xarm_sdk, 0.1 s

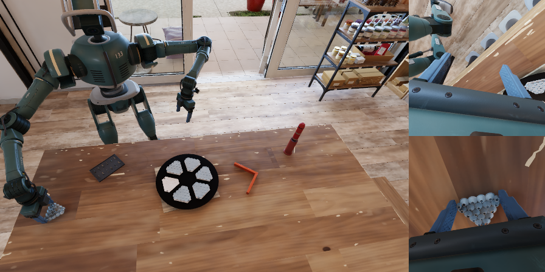R 554 -454 35, 0 0 -100, -94 33 0, 77. L 350 288 125, 0 -20 -98, 99 14 -3, 92. Base. Camera 1190 -64 983, -57 34 -75, 47 88 4
right.set_servo_cartesian([553.8, -454.1, 35.1, -179.8, 0.2, -109.5])
right.set_gripper_position(593)
left.set_servo_cartesian([350.0, 287.9, 125.3, -178.2, 11.3, 98.5])
left.set_gripper_position(708)
base.move(0.0, 0.0, 0.0)

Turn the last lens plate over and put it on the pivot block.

right.set_servo_cartesian([550.7, -445.0, 55.6, -180.4, 1.8, -108.3])
right.set_gripper_position(560)
left.set_servo_cartesian([361.6, 249.1, 133.2, -175.2, 25.2, 101.5])
base.move(0.0, -0.1, 0.0)
